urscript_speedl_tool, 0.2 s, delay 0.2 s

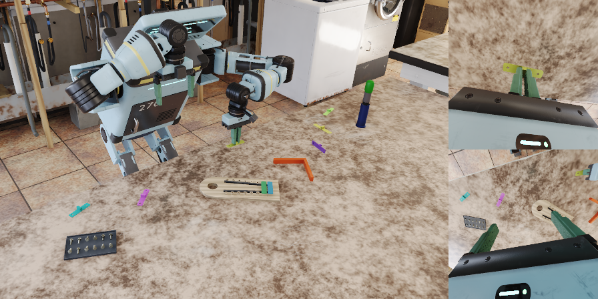R -144 570 1243, -1 100 -1, 79 1 62, 110. L 69 853 1456, -1 100 0, -83 0 -56, 7. Base. Camera 915, 1 53 85, 100 -3 0

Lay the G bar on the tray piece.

speedl(in_tool([0.000, 0.000, 0.000, 0.00, 0.00, 0.00]), a=5) # right
rq_move(0) # right
speedl(in_tool([0.167, 0.102, -0.024, -0.01, 0.00, -0.70]), a=5) # left
rq_move(255) # left
set_base([0.000, 0.000, 0.00])
